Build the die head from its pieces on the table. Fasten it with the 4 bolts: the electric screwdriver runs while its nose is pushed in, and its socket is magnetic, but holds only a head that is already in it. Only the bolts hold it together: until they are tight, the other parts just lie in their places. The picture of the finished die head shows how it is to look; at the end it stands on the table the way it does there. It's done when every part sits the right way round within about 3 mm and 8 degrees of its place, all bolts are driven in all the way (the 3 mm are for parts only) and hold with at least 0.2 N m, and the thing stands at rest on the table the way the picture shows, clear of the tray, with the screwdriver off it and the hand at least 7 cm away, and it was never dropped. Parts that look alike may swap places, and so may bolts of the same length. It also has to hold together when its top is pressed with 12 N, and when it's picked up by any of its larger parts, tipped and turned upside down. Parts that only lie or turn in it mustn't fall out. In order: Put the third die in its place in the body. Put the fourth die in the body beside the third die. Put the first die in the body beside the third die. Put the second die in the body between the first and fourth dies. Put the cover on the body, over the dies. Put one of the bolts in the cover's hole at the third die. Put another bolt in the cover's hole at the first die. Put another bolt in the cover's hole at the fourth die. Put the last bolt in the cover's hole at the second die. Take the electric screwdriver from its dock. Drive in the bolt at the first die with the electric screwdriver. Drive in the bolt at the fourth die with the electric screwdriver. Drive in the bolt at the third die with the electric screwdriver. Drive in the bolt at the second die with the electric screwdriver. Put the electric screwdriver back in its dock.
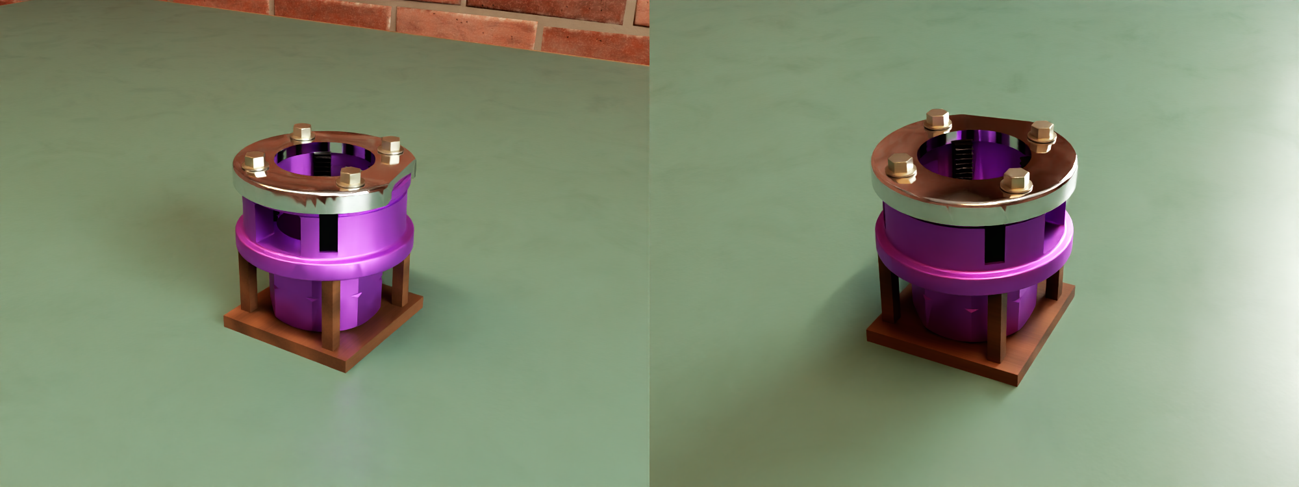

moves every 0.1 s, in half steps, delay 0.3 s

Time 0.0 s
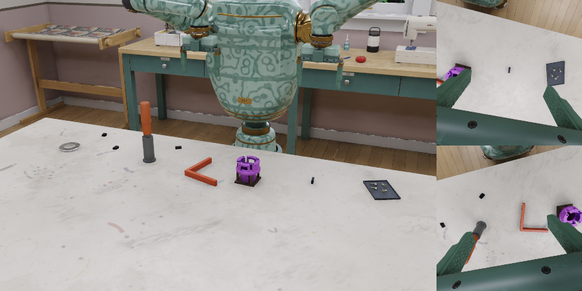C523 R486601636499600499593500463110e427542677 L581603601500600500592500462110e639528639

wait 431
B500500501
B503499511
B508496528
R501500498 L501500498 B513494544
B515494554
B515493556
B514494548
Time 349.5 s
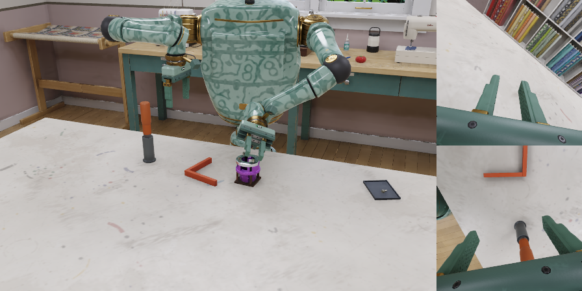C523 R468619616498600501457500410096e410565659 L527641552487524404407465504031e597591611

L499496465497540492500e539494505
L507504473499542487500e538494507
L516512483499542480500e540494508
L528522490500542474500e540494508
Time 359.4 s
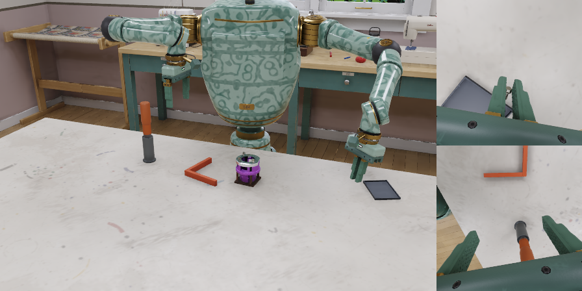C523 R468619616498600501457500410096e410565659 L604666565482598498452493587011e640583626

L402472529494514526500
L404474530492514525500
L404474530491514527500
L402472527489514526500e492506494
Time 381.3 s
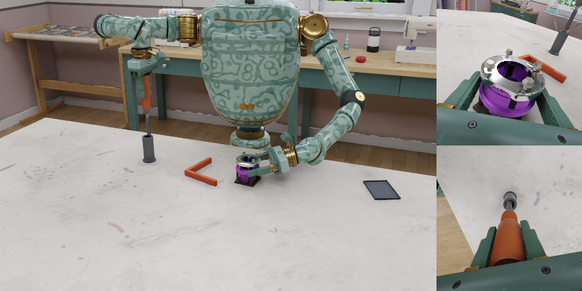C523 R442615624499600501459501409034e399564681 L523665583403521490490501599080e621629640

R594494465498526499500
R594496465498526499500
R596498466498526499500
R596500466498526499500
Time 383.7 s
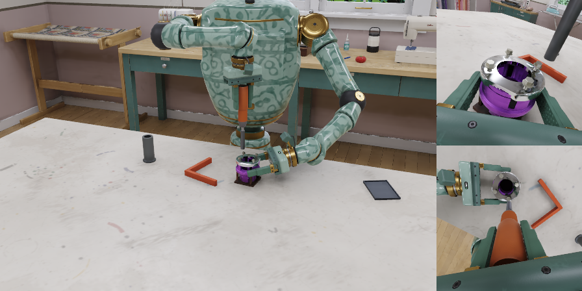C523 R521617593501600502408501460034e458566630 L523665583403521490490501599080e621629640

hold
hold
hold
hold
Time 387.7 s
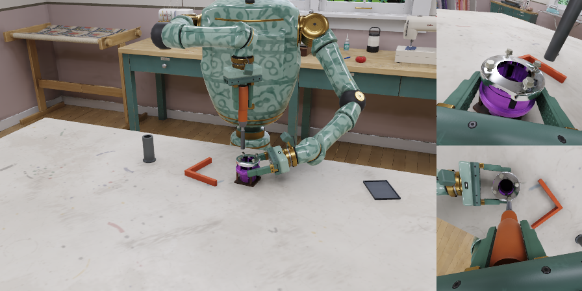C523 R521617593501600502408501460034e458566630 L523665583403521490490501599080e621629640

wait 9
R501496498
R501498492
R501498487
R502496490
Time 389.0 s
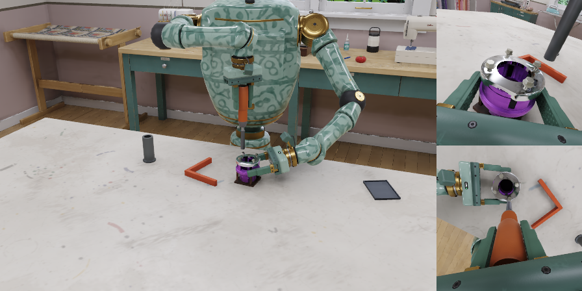C523 R521617593501600502408501460034e458566630 L523665583403521490490501599080e621629640

R501496492
R501498498
R500500500
R499502502
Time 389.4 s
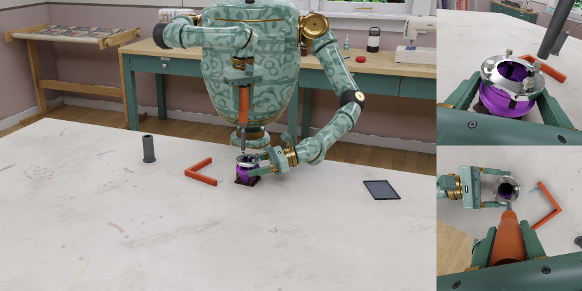C523 R522617591501600502408501460034e460566629 L523665583403521490490501599080e621629640

R499502502
hold
R500502500
hold
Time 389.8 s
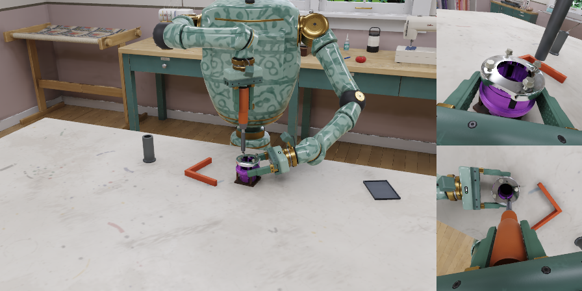C523 R522618590501600502408501460034e460566629 L523665583403521490490501599080e621629640

R502502501
R501502503
R499502502
hold
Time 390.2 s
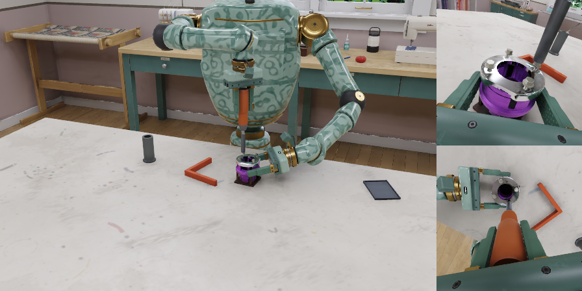C523 R522619590501600502408501460034e460567629 L523665583403521490490501599080e621629640

R500504500
R500506500
hold
hold
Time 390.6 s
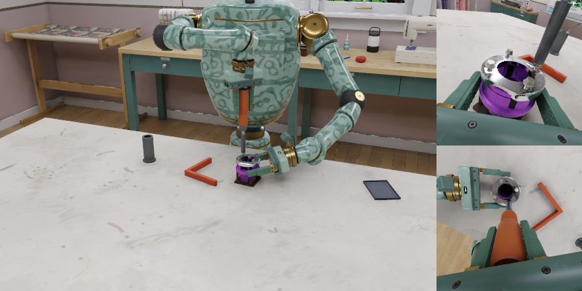C523 R522619590501600502408501460034e460567629 L523665583403521490490501599080e621629640

hold
R500504500
R500506500
hold
hold
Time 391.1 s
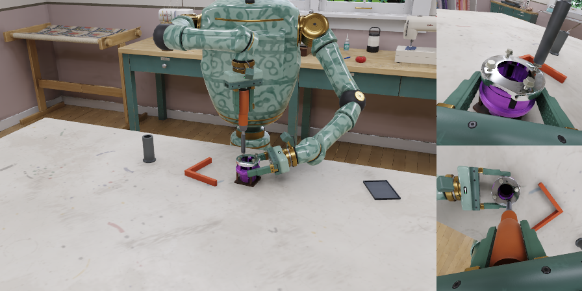C523 R522619590501600502408501460034e460567629 L523665583403521490490501599080e621629640

hold
hold
hold
hold
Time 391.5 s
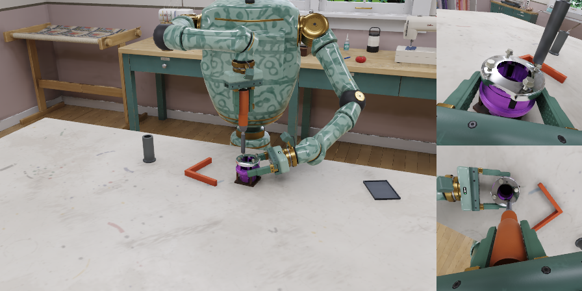C523 R522619590501600502408502460034e460567629 L523665583403521490490501599080e621629640

hold
R500506500
hold
R499502502
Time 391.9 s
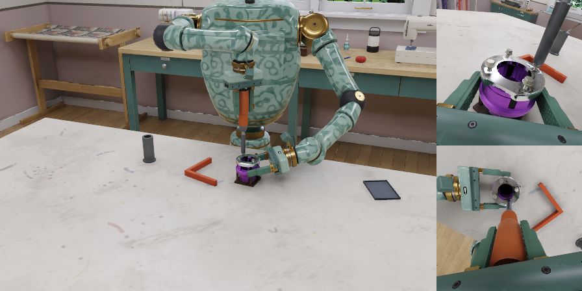C523 R522620590501600502408501460034e460567629 L523665583403521490490501599080e621629640

R500504500
R500504500
R500504500
hold
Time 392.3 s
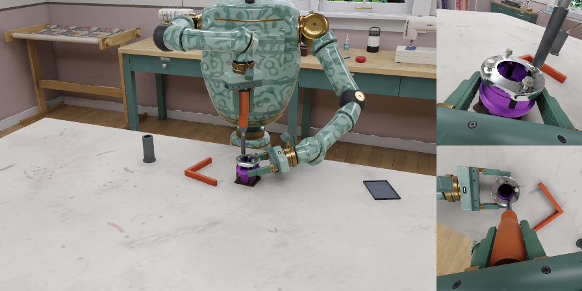C523 R522620590501600502408501460034e460568629 L523665583403521490490501599080e621629640

R500506500
hold
hold
hold
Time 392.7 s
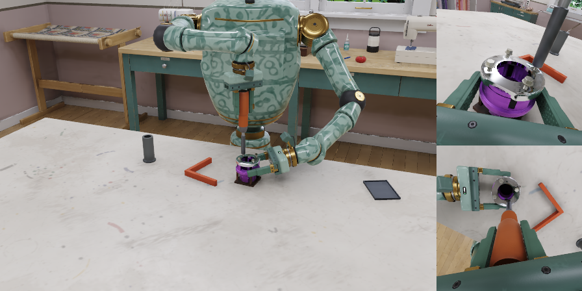C523 R522620590501600502408501460034e460568629 L523665583403521490490501599080e621629640

hold
hold
R499506502
hold
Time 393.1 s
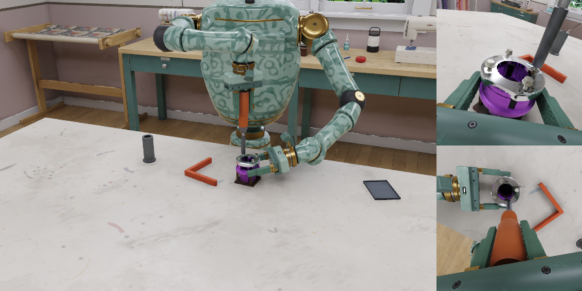C523 R522621590501600502408501460034e460568629 L523665583403521490490501599080e621629640

R500504500
R500504500
R500506500
hold
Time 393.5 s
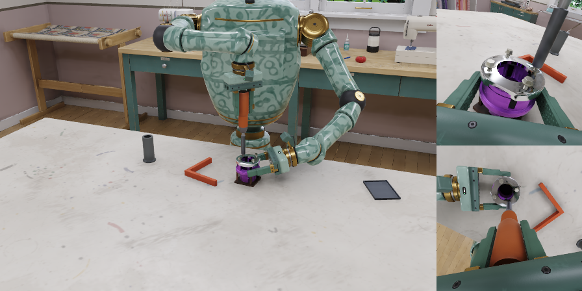C523 R522621590501600502408501460034e460568629 L523665583403521490490501599080e621629640

hold
hold
hold
hold
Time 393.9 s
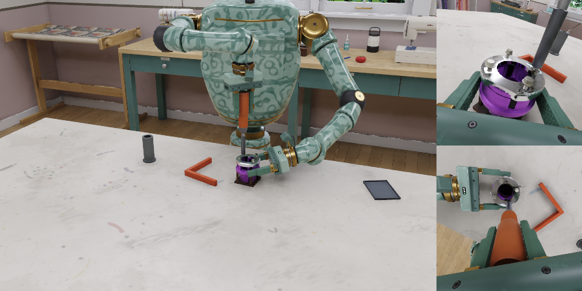C523 R522621590501600502408501460034e460568629 L523665583403521490490501599080e621629640

R500506500
hold
hold
hold
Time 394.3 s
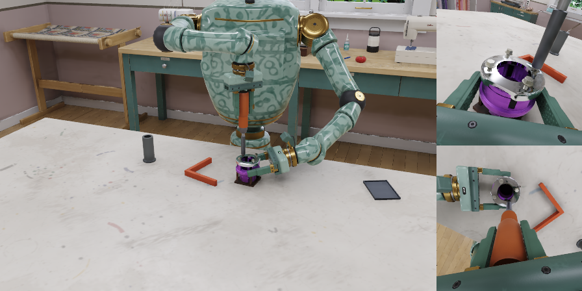C523 R522621590501600502408501460034e460568629 L523665583403521490490501599080e621629640

hold
hold
hold
hold
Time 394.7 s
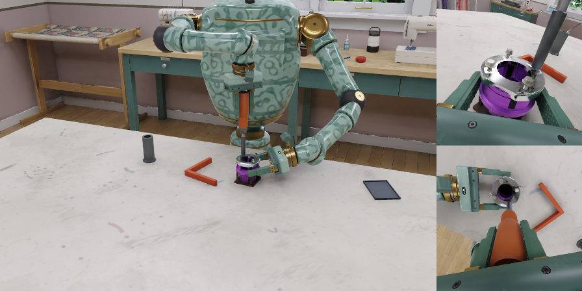C523 R522621590501600502408501460034e460568629 L523665583403521490490501599080e621629640

R500506500
hold
hold
hold
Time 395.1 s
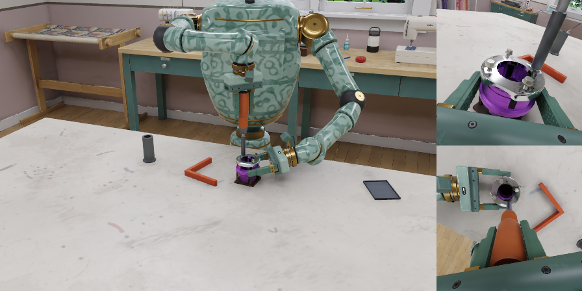C523 R522621590501600502408501460034e460568629 L523665583403521490490501599080e621629640

hold
hold
R499506502
hold
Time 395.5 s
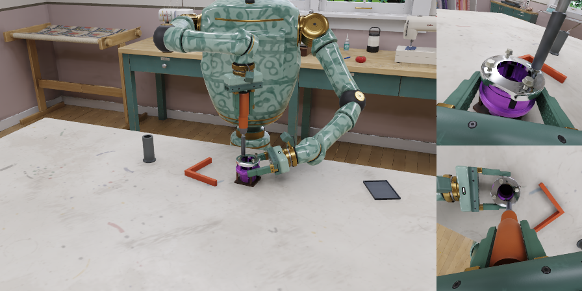C523 R522622590501600502408501460034e460568629 L523665583403521490490501599080e621629640

hold
R500504500
hold
R500506500
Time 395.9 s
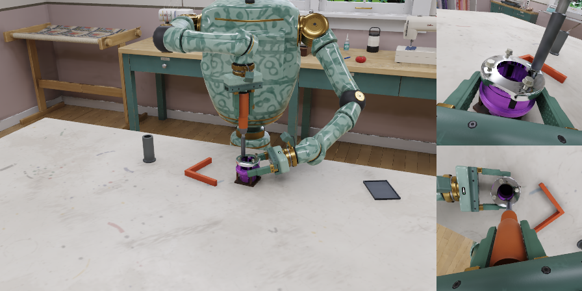C523 R522622590501600502408501460034e460568629 L523665583403521490490501599080e621629640

hold
hold
hold
hold
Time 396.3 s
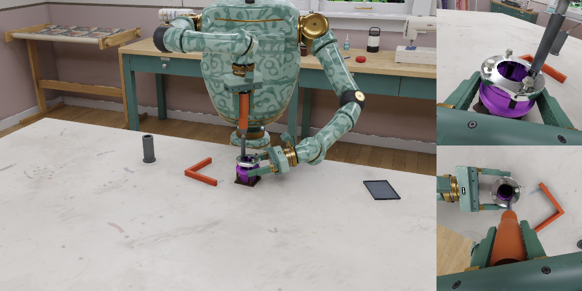C523 R522622590501600502408501460034e460569629 L523665583403521490490501599080e621629640

hold
R500506500
hold
R500504500
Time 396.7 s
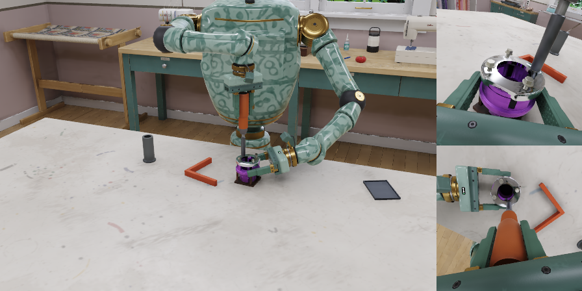C523 R522622590501600502409501459034e460569629 L523665583403521490490501599080e621629640

hold
hold
R500506500
hold
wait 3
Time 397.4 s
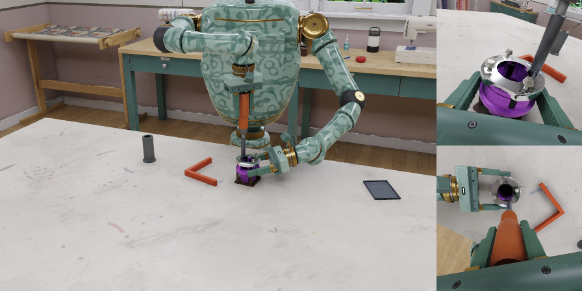C523 R522622590501600502408501460034e460569629 L523665583403521490490501599080e621629640

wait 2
Re503454503
R500498500
R499480502
R503472497
R511470485
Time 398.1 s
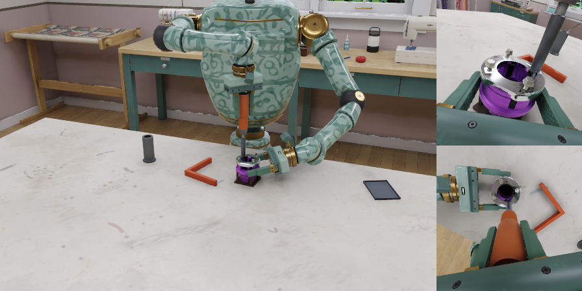C523 R522622590501600502408502460034e460562630 L523665583403521490490501599080e621629640

R520478472
R527490459
R527496459
R520498472
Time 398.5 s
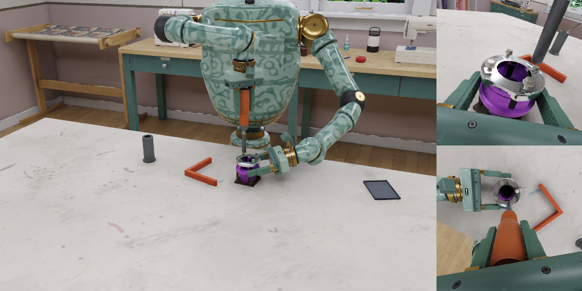C523 R523618589501600502408501460034e462560630 L523665583403521490490501599080e621629640

R511498483
R505498493
hold
hold
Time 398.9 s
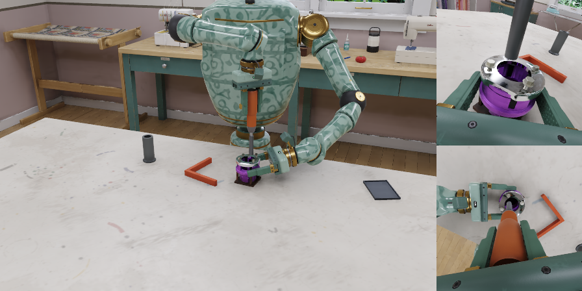C523 R528617580501600502408501460034e474560629 L523665583403521490490501599080e621629640

hold
hold
hold
hold
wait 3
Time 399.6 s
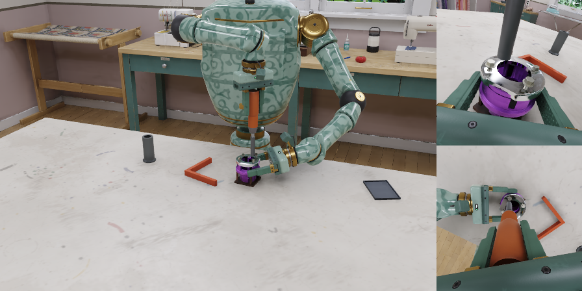C523 R529617580501600502408501460034e475561629 L523665583403521490490501599080e621629640

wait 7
R499496497
R501496492
R503498488
R501498487
R501498492
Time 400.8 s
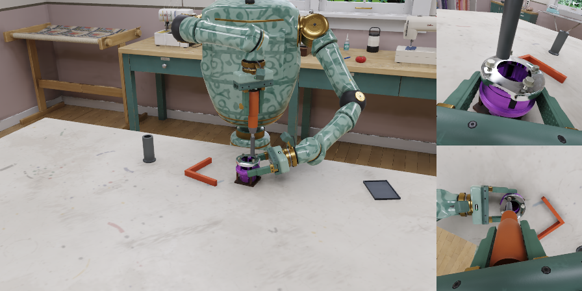C523 R529617579501600502408501460034e476561629 L523665583403521490490501599080e621629640

hold
R500498500
R499500502
R499502502
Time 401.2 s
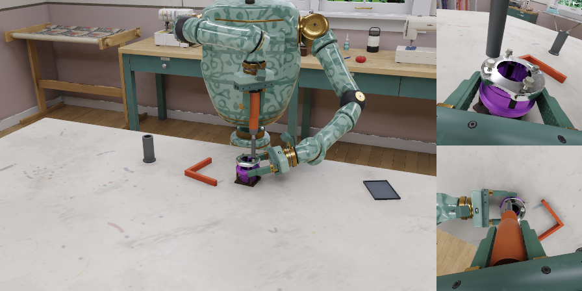C523 R529617577501600502408501460034e478561629 L523665583403521490490501599080e621629640

R499502502
R500502500
R500502500
R499502502
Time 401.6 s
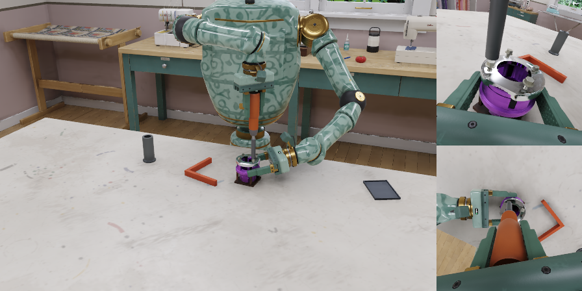C523 R529618577501600502408501460034e478562629 L523665583403521490490501599080e621629640

R501502503
R502502501
R500502500
R499502502
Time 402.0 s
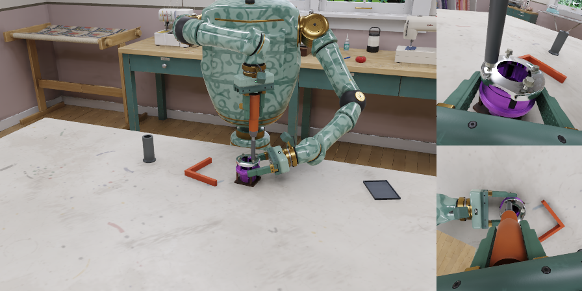C523 R529619577501600502408501460034e478562629 L523665583403521490490501599080e621629640

R499502502
R499502502
R499502502
R500504500
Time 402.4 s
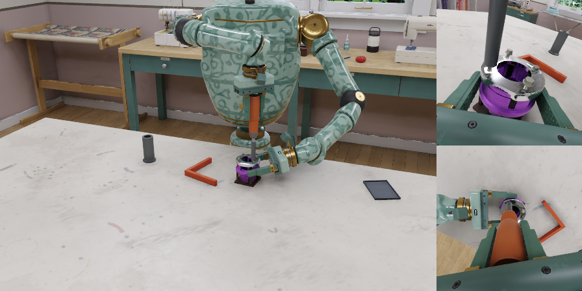C523 R529620577501600502408501460034e478563629 L523665583403521490490501599080e621629640

hold
R501504503
R501504503
hold
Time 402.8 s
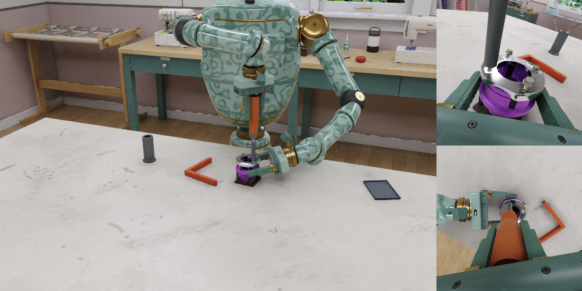C523 R529620577501600502408501460034e478563629 L523665583403521490490501599080e621629640

R500506500
hold
hold
hold
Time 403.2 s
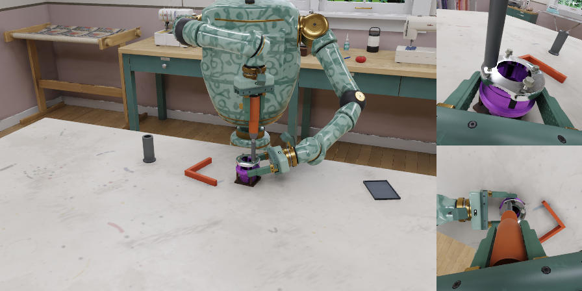C523 R529620577501600502408501460034e478563629 L523665583403521490490501599080e621629640

hold
hold
hold
R499506502
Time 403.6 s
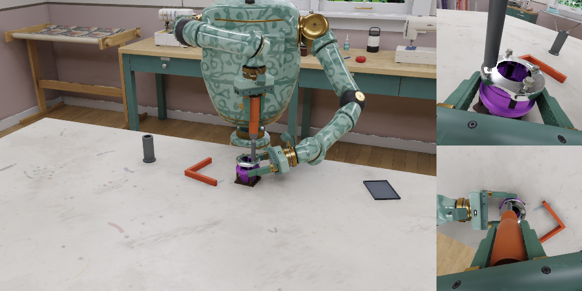C523 R529621577501600502408501460034e478563629 L523665583403521490490501599080e621629640

hold
hold
hold
hold
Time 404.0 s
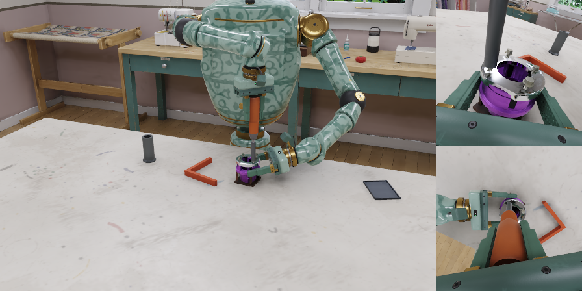C523 R529621577501600501408501460034e478563629 L523665583403521490490501599080e621629640

hold
hold
R500506500
hold
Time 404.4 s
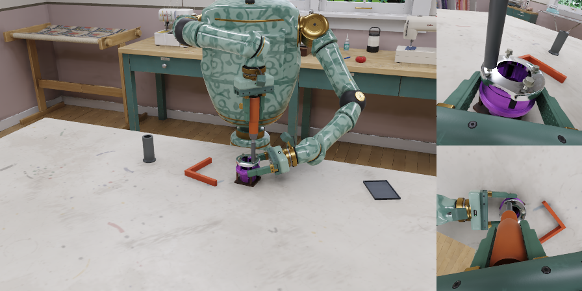C523 R529621577501600501408501460034e478563629 L523665583403521490490501599080e621629640

hold
hold
hold
hold
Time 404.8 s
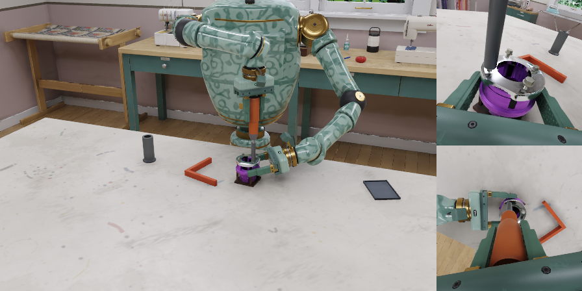C523 R529621577501600502408501460034e478563629 L523665583403521490490501599080e621629640

hold
R501506503
hold
hold
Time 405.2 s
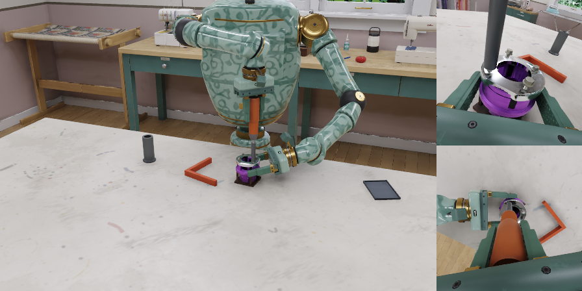C523 R529621577501600502408501460034e478564629 L523665583403521490490501599080e621629640

hold
hold
hold
hold
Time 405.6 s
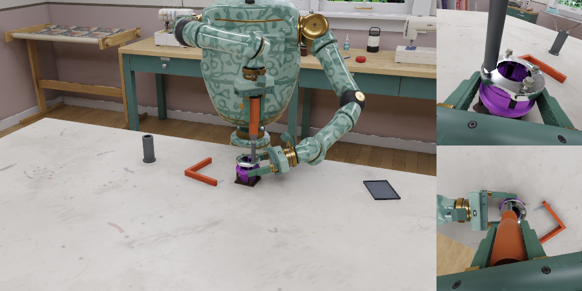C523 R529621577500600501408501460034e478564629 L523665583403521490490501599080e621629640

R500506500
hold
hold
hold
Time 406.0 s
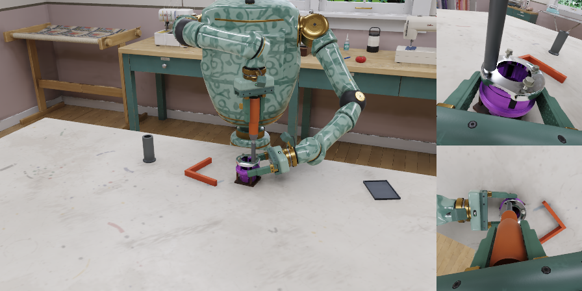C523 R529622577500600501408501460034e478564629 L523665583403521490490501599080e621629640

hold
hold
hold
hold
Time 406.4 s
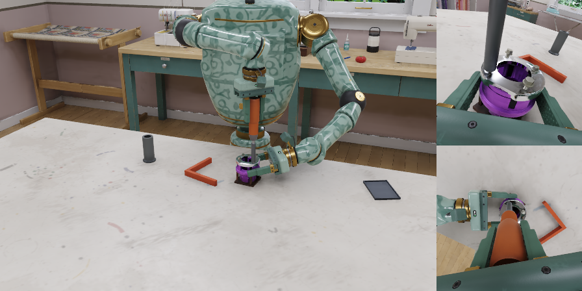C523 R529622577501600502408501460034e478564629 L523665583403521490490501599080e621629640

hold
R499504502
hold
R499506502
